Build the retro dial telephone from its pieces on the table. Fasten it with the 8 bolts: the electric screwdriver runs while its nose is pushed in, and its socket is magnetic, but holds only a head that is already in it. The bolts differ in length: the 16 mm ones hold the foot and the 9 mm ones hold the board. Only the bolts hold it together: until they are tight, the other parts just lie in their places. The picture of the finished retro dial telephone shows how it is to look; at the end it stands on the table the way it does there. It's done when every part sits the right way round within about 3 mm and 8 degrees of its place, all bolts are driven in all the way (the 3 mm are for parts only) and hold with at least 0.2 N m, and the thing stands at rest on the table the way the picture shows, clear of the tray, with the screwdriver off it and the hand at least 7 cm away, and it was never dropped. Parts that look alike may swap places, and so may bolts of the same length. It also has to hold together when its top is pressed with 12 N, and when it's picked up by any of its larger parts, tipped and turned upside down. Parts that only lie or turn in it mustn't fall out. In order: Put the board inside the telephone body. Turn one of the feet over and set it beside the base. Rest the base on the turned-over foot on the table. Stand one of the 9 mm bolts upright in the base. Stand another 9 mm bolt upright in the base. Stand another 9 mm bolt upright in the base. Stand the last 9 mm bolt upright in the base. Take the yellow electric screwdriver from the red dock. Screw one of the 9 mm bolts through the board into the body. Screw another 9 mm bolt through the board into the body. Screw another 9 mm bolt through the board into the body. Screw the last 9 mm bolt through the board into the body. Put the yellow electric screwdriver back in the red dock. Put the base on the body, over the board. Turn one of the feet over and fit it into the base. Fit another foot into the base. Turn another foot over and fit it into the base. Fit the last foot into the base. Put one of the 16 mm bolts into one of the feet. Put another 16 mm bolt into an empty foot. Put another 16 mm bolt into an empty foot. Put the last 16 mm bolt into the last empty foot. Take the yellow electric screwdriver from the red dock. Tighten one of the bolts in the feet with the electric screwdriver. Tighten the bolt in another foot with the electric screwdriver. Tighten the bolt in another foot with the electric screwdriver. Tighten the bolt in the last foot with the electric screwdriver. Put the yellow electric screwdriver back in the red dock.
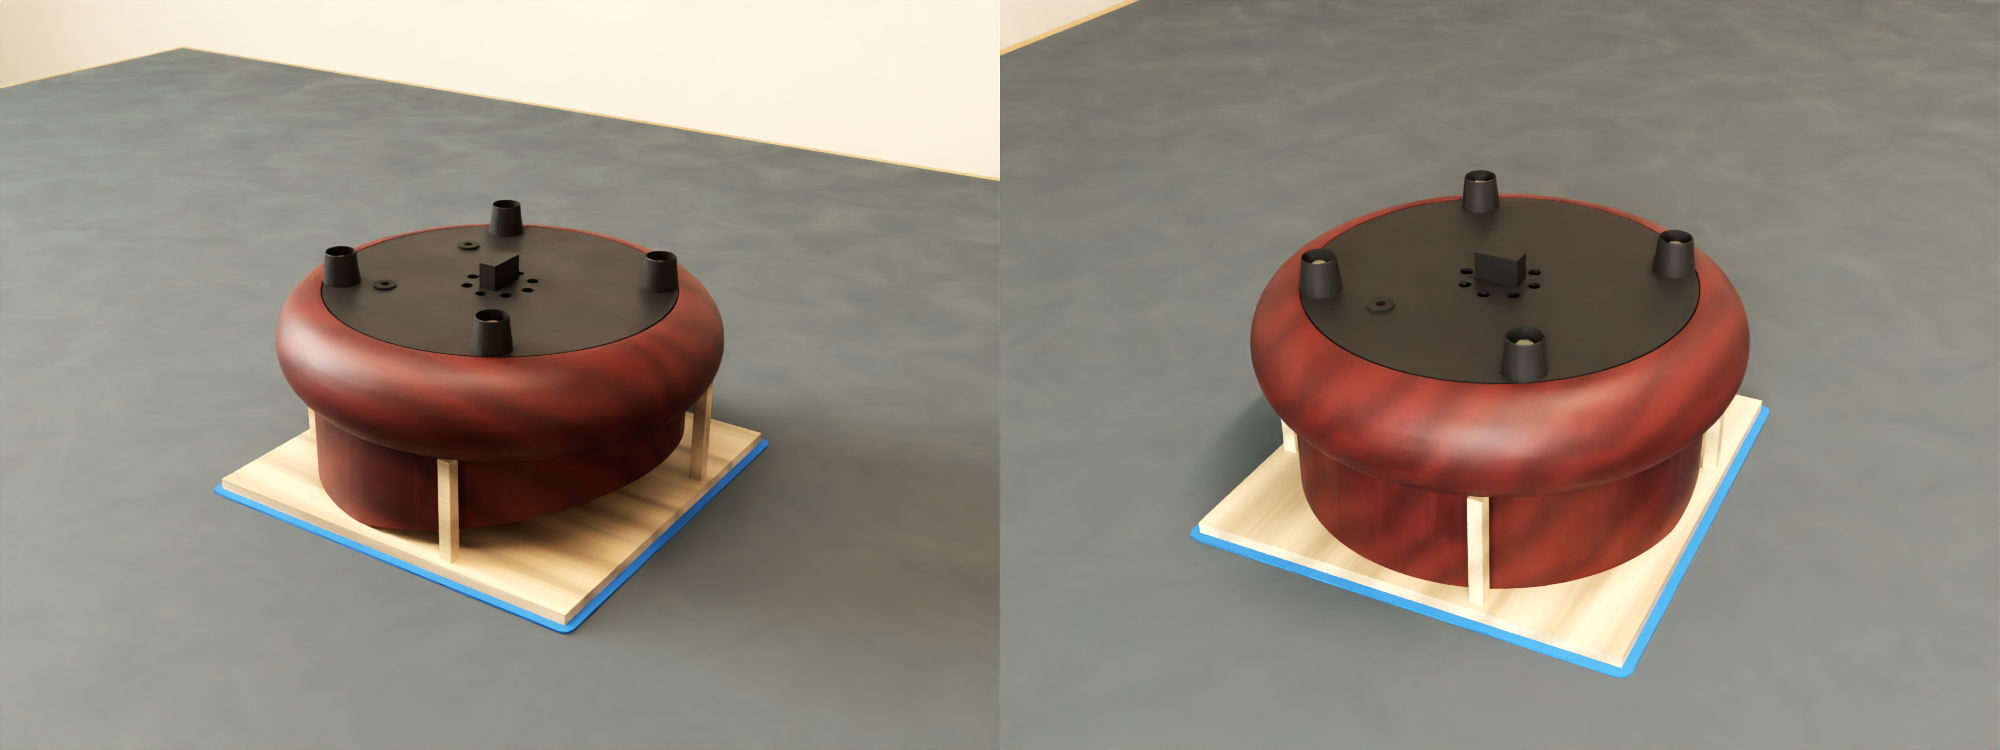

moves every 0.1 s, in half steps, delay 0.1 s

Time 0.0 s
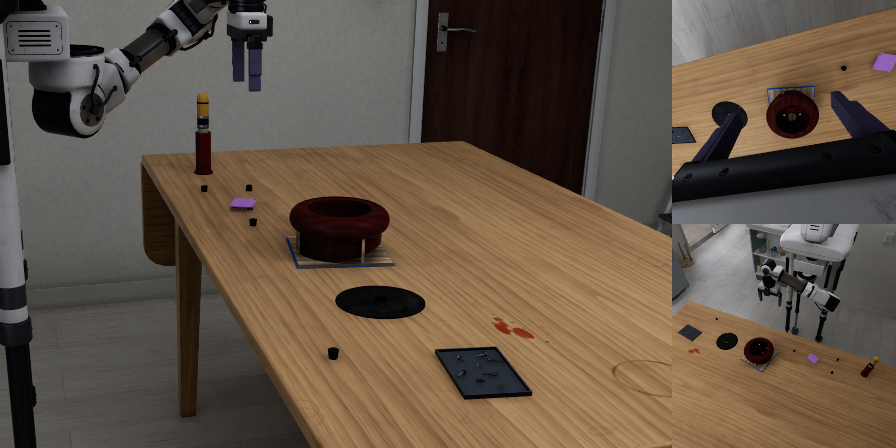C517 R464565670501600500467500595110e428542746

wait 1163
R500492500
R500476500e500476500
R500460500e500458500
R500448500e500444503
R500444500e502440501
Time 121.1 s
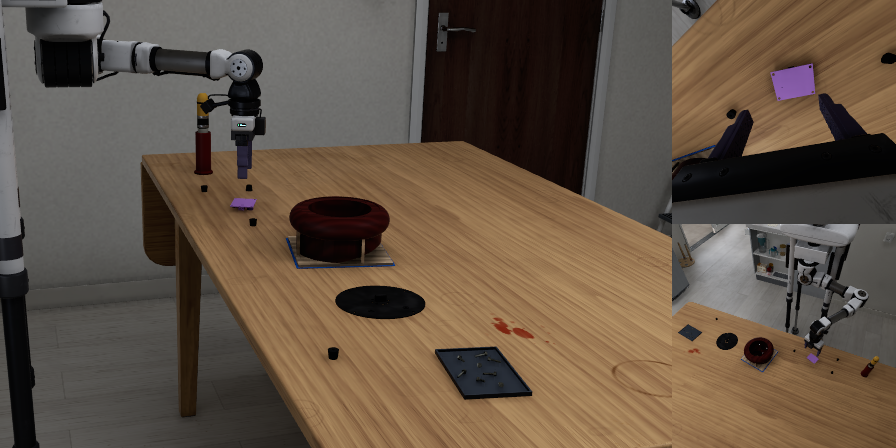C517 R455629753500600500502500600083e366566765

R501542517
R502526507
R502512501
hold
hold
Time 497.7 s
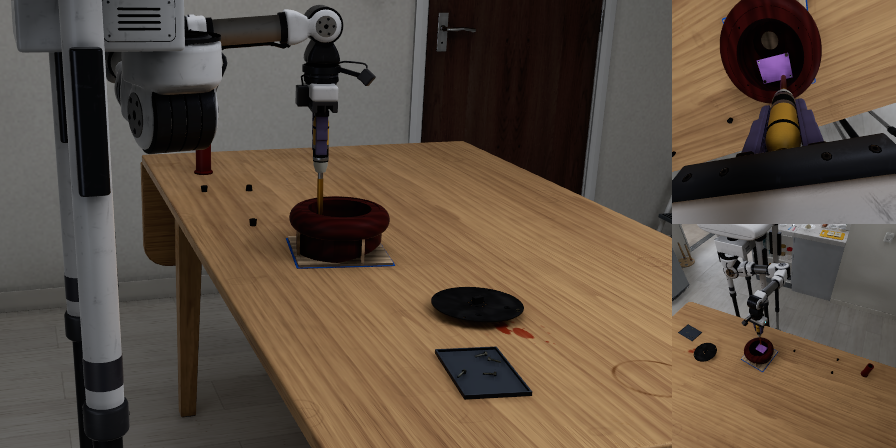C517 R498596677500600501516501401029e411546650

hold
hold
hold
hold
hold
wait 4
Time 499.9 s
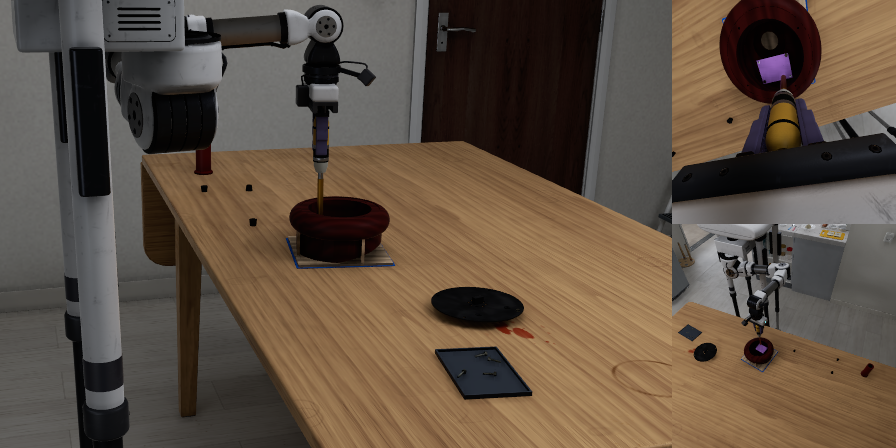C517 R498596677500600500517500401029e411546650

hold
hold
hold
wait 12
R500500500
R500502494
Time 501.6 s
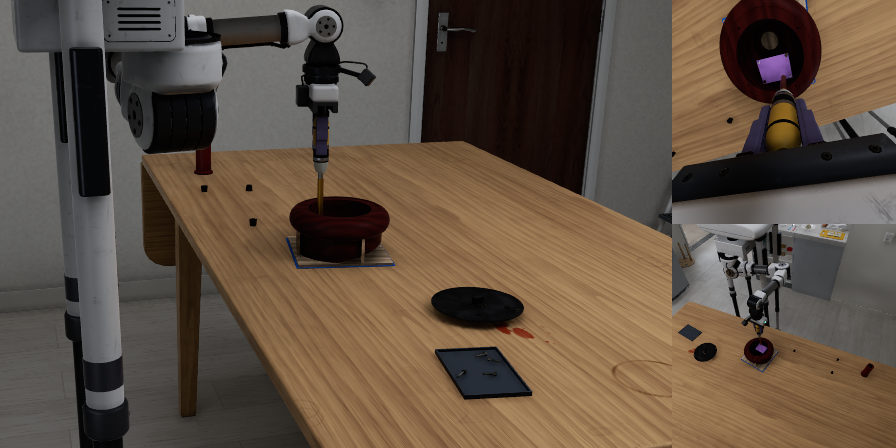C517 R498596677500600501517501401029e411546650

R499504489
R497504485
R496506483
R498506487
R500506494
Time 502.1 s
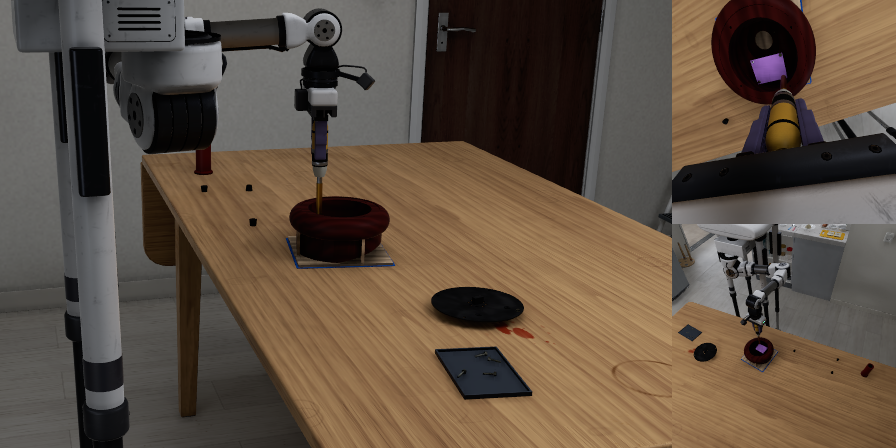C517 R497598673500600501517501401029e410547649

hold
hold
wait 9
R500498497
hold
hold
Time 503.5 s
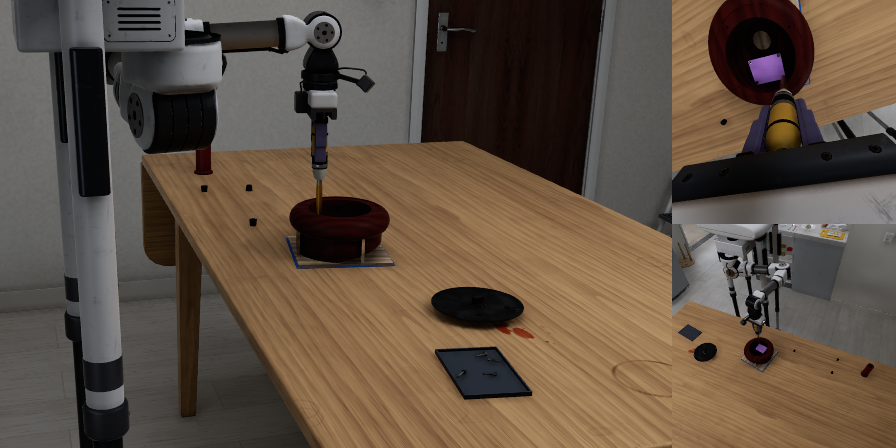C517 R497598673500600500517500401029e410547649

hold
hold
hold
R500498500
hold
hold
hold
R500500500
R500502500
R500504500
R500498500
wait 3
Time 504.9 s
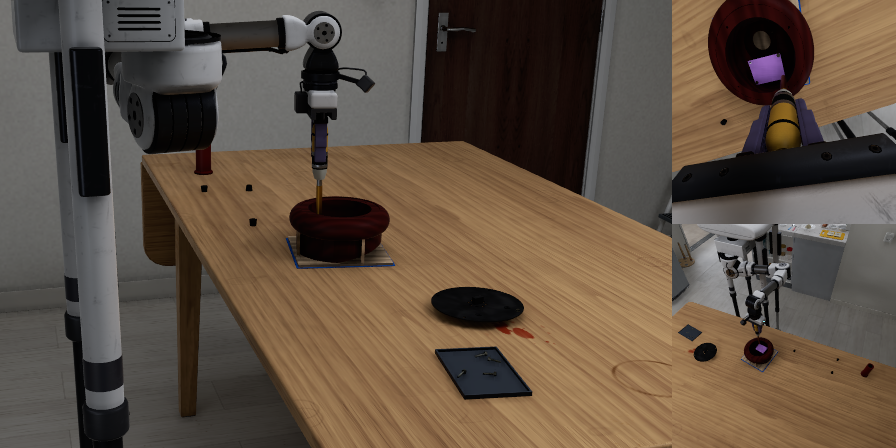C517 R497598673500600500517500401029e410547649

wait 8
R499496502
hold
R500496500
hold
hold
hold
hold
hold
hold
R500500500
R500502500
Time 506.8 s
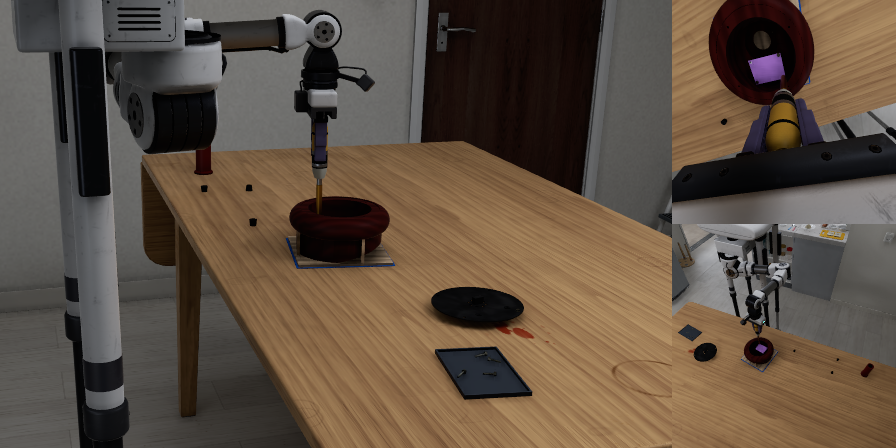C517 R497598673500600501517501401029e410547649

R500504500
R500506500
R500498500
hold
hold
hold
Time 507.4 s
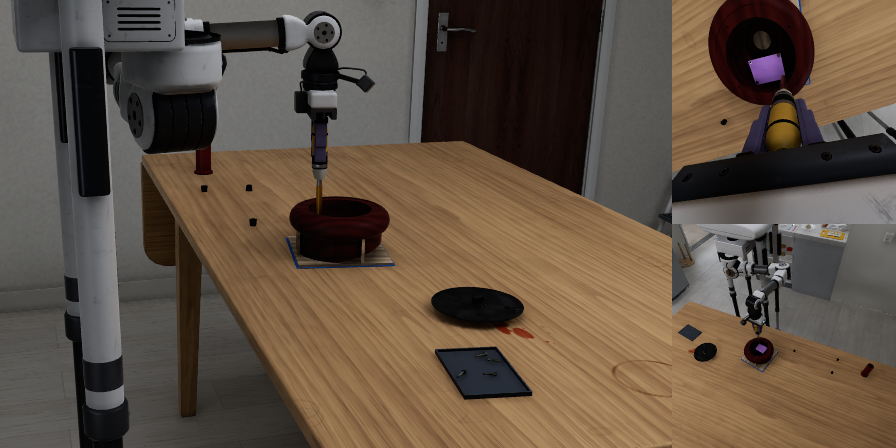C517 R497598673500600500517500401029e410547649

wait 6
R500496500
R500494500
R500490506
R502490513
R504490514
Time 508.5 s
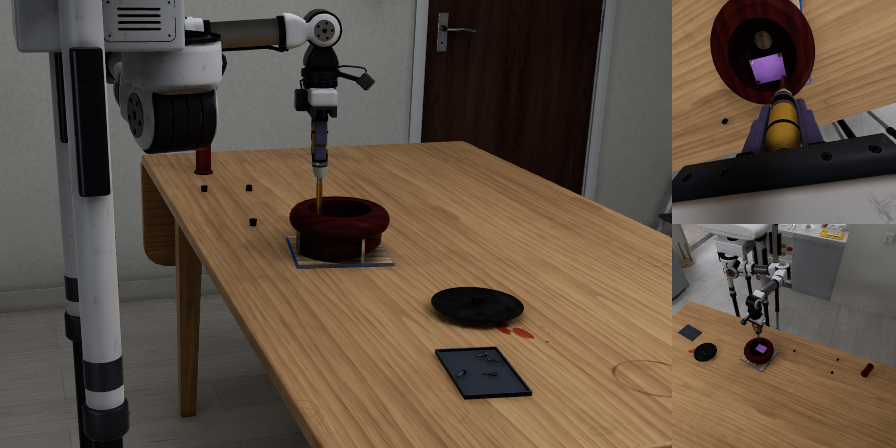C517 R497597674500600500517500401029e410547649

R502494513
R501496508
hold
hold
R500498500
hold
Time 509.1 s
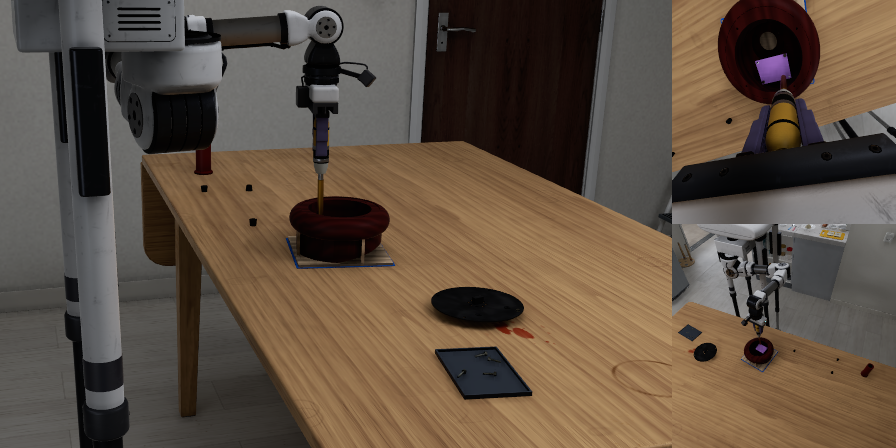C517 R498596676500600501517501401029e411546650

hold
hold
hold
hold
hold
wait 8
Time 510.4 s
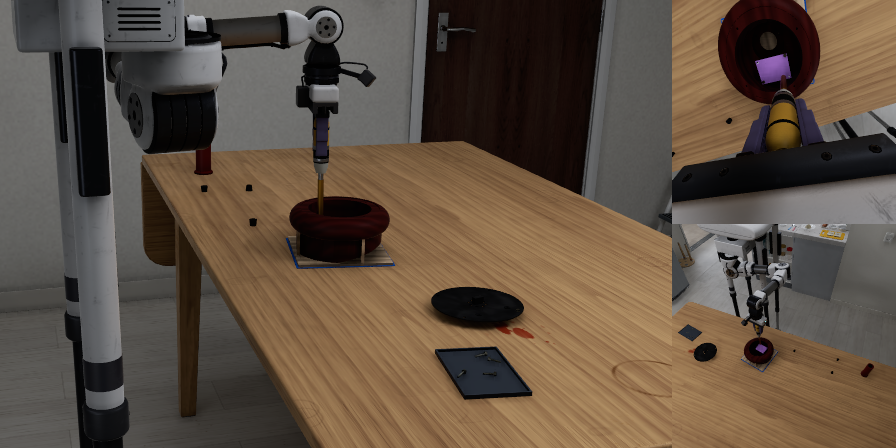C517 R498596676500600500517500401029e411546650

hold
hold
hold
hold
hold
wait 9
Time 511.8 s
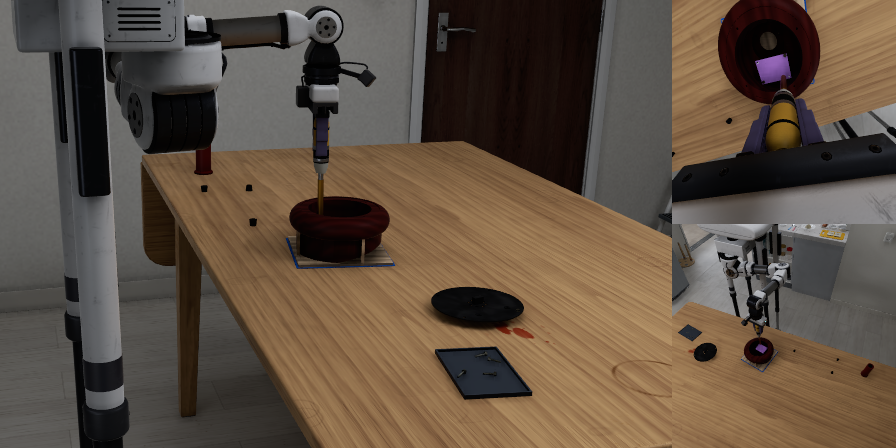C517 R498596676500600500517500401029e411546650

hold
hold
hold
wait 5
R500500497
R498502493
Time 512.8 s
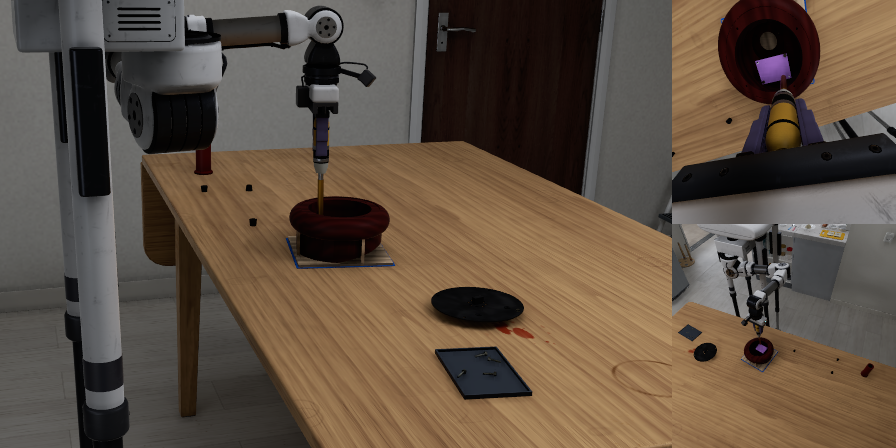C517 R498596676500600500517500401029e411546650

R496504486
R496504483
R498504487
R500506494
R501504498
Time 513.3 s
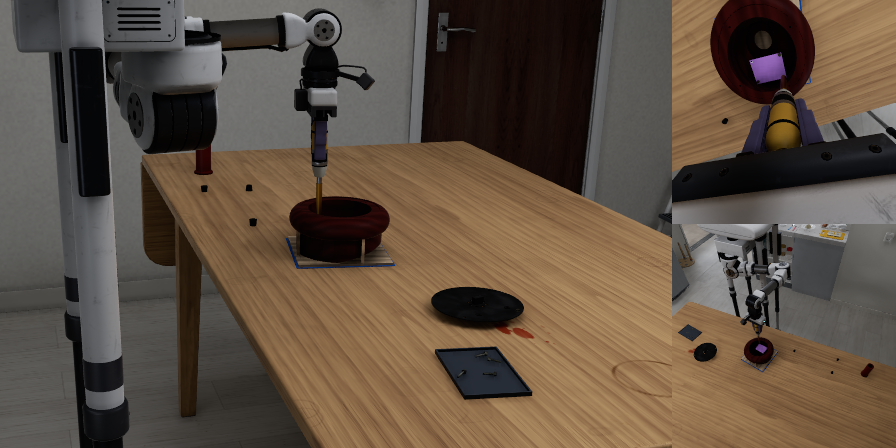C517 R497598673500600501517501401029e410547649

hold
hold
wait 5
R500500500
R498502499
R498504499
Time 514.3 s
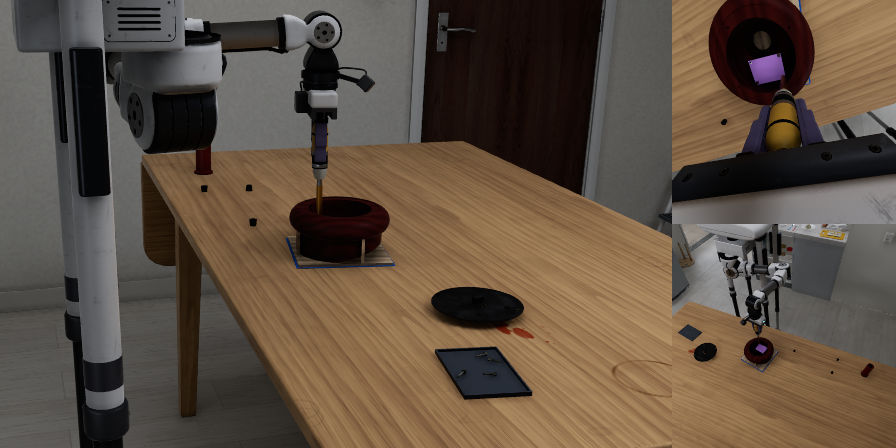C517 R497599673500600501517501401029e410547649

R500504500
R500498500
hold
hold
hold
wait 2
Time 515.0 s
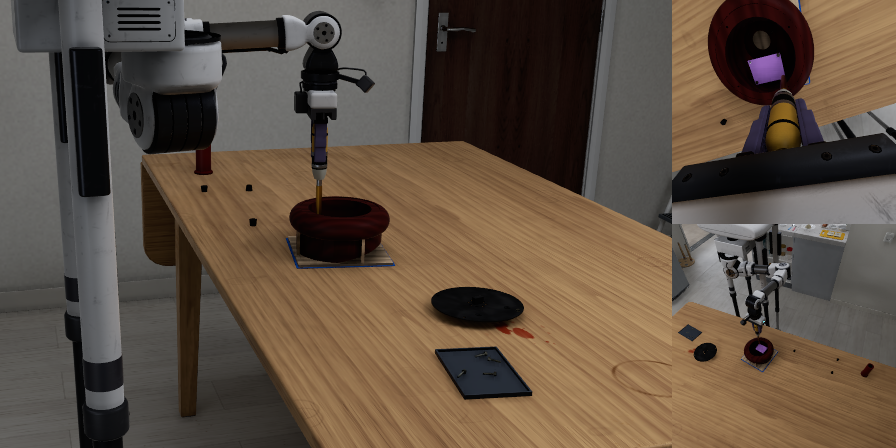C517 R497598673500600500517500401029e410547649

hold
hold
hold
hold
R501496498
hold
hold
R500498500
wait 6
R502498501
R500498503
hold
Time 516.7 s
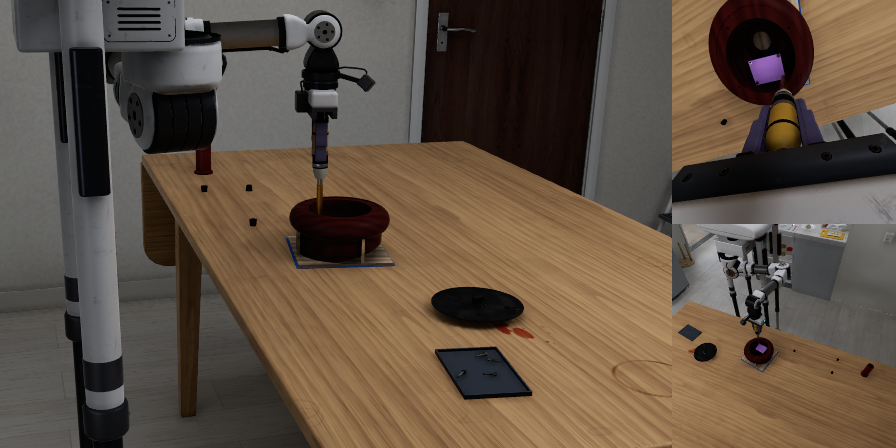C517 R497598673500600500517500401029e410547649

hold
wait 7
R500502500
R500504500
R500506500
R500498500
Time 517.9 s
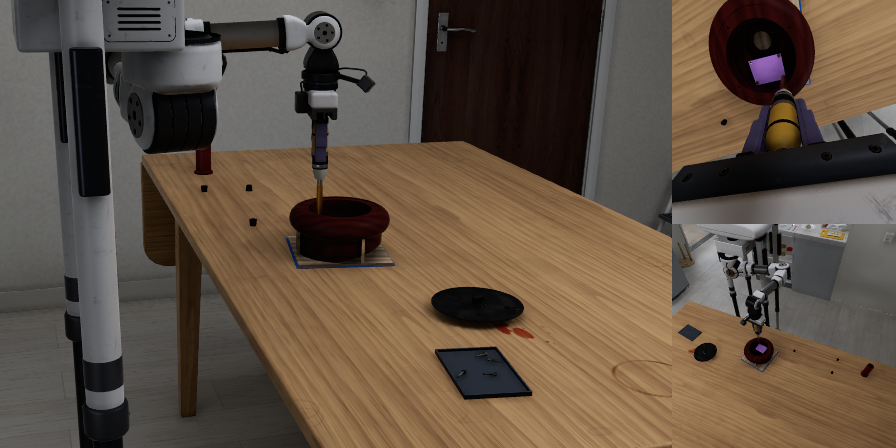C517 R497599673500600501517501401029e410547649

hold
hold
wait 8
R500496500
R500492503
R501490508
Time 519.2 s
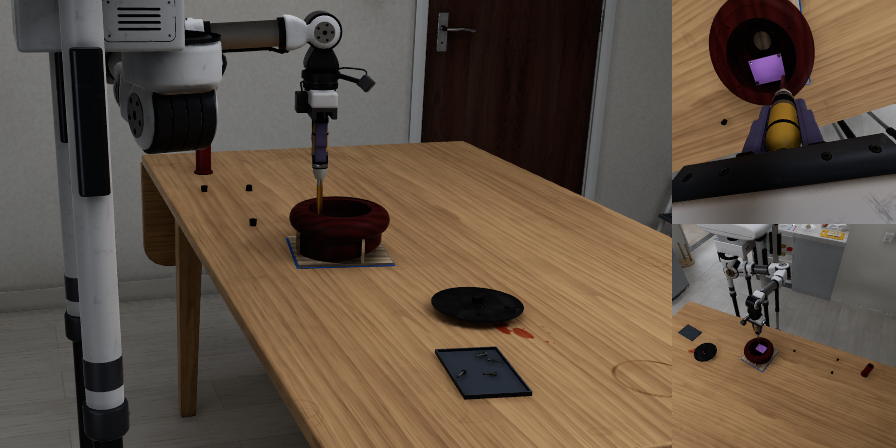C517 R497598673500600500517500401029e410547649

R501490514
R503490515
R502492513
R500494506
hold
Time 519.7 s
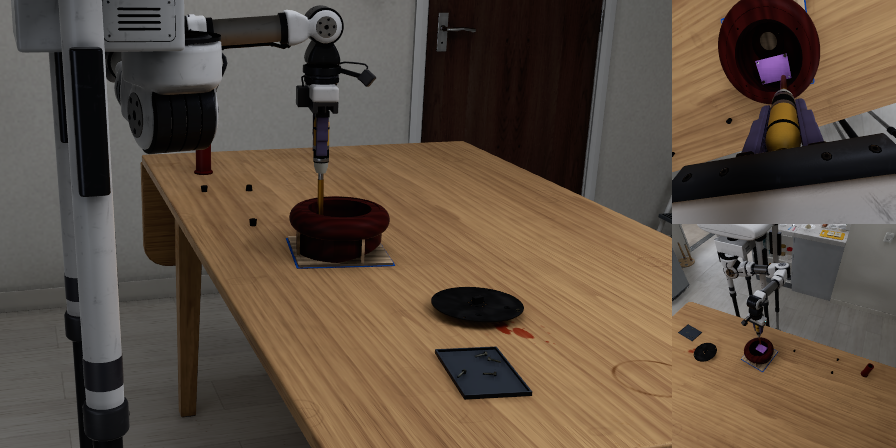C517 R498596676500600500516500401029e411546650

hold
hold
hold
hold
hold
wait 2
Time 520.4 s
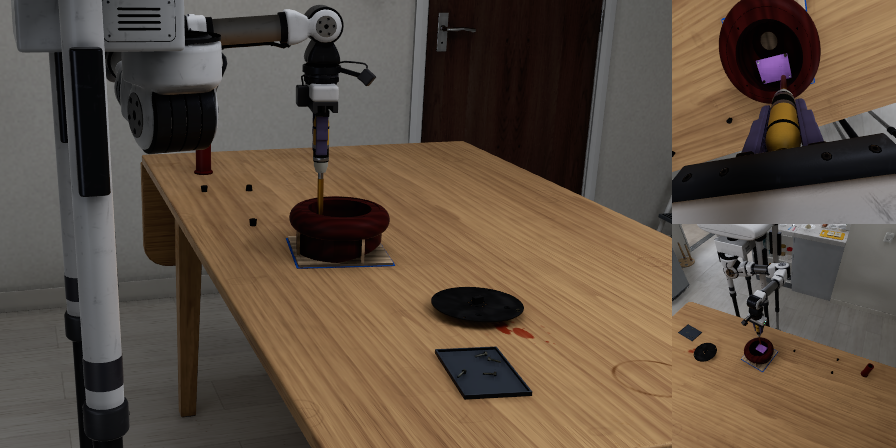C517 R498596676500600501517501401029e411546650

hold
hold
hold
hold
hold
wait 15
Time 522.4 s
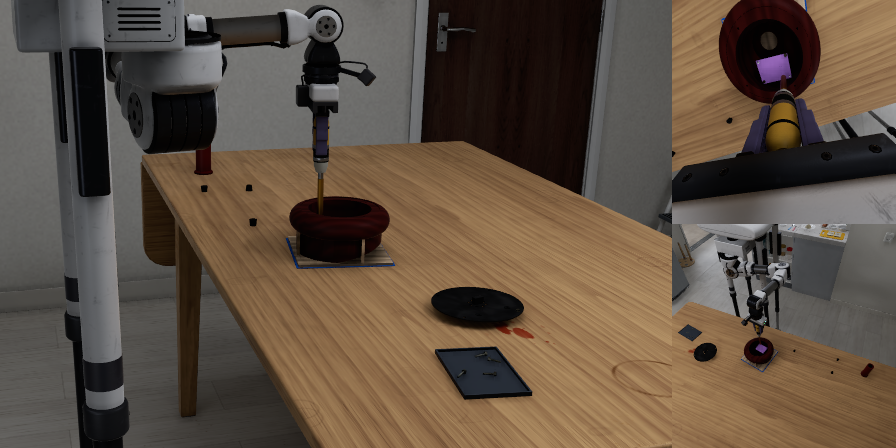C517 R498596676500600500517500401029e411546650

hold
hold
hold
hold
hold
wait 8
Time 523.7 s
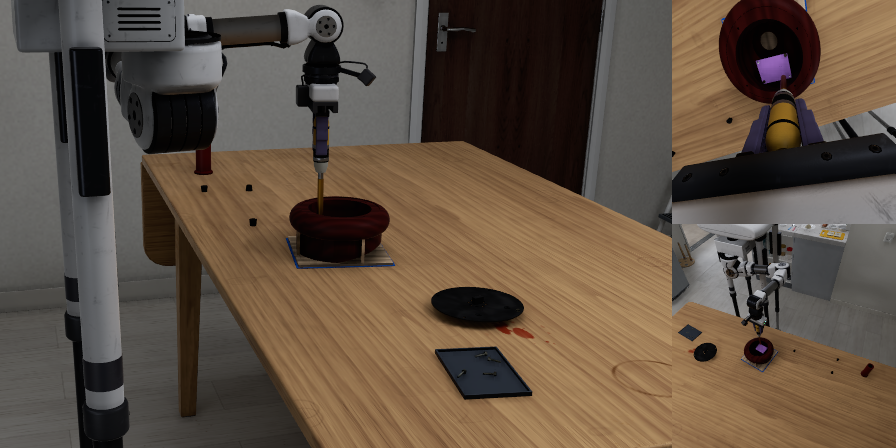C517 R498596676500600500517500401029e411546650

R498500496
R497504492
R498506487
R497506485
R498506487
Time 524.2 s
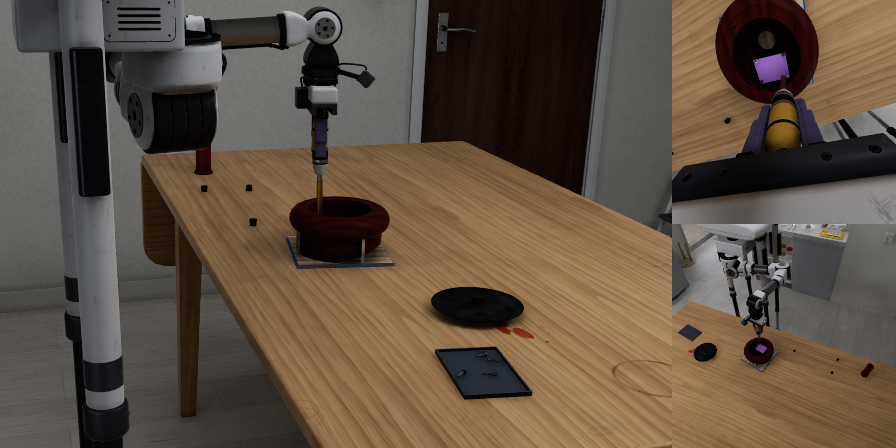C517 R497597674500600501517501401029e410547649

R500506494
R500504497
hold
hold
hold
